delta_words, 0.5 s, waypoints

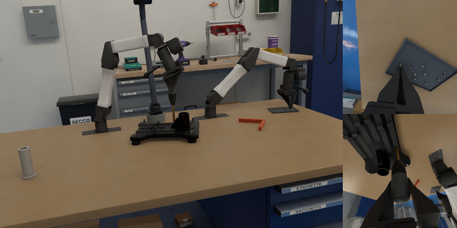R -16 285 1523, 39 92 -5, 12 0 99, 37. L 656 476 1773, -3 100 8, -95 0 -31, 1. Camera 1251, -2 26 97, 100 6 0

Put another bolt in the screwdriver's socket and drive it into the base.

R left 2 up 20 near 4 tipnear 1 cw 3 close 10 L left 1 up 14 near 14 tipnear 1 cw 1 close 1
